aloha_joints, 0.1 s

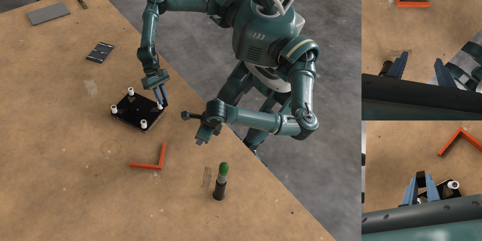R joints 94 36 -99 91 -64 56 -56, 502 -53 144, 0 55 -83, 98 17 12, 18. L joints 91 48 -74 83 -75 98 -18, 511 237 235, -4 -31 -95, -83 -53 20, 56. Torso joints 325. Base. Camera 988 813 1256, -34 -52 -78, -83 55 0
[1.581, 0.842, -1.291, 1.441, -1.313, 1.713, -0.323, 0.51, 1.636, 0.636, -1.735, 1.589, -1.124, 0.985, -0.977, 0.16, 0.325, 0.000, 0.000, 0.000]

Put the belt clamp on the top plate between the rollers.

[1.623, 0.912, -1.308, 1.473, -1.393, 1.715, -0.126, 0.51, 1.694, 0.634, -1.808, 1.571, -1.148, 1.044, -0.721, 0.09, 0.325, 0.000, 0.000, 0.000]
